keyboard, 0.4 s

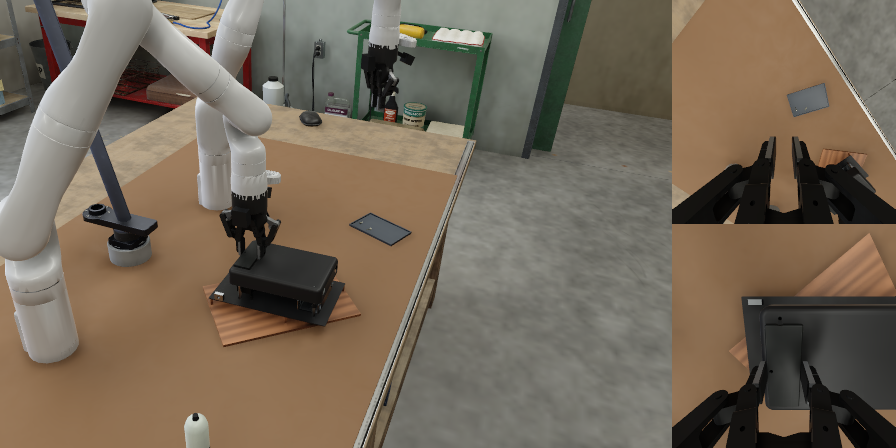R -148 702 1064, 0 100 1, 96 0 -28, 37. L 140 483 1467, 0 100 0, 51 0 -86, 18. Camera 829, 3 51 86, 100 -6 0

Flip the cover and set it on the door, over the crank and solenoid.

R> f6 x37
